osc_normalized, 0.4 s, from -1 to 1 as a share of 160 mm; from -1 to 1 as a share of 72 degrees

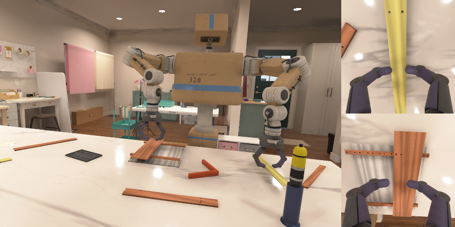R 405 -218 89, 0 0 -100, 5 -100 0, 35, tips 0 -26 130, 0 26 130. L 429 309 32, 0 0 -100, 18 -98 0, 26, tips 0 22 130, 0 -20 130. Base. Camera 1321 96 378, -96 -23 -16, -24 97 4

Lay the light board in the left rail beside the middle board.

[0.000, 0.000, 0.000, 0.000, 0.000, 0.000, 0.44, 0.000, 0.000, 0.000, 0.000, 0.000, 0.000, 0.001, -0.001, 0.090, 0.000, 0.000, 0.000, 0.82, 0.000, 0.000, 0.000, 0.000, 0.000, 0.000, 0.000, 0.000, 0.000]
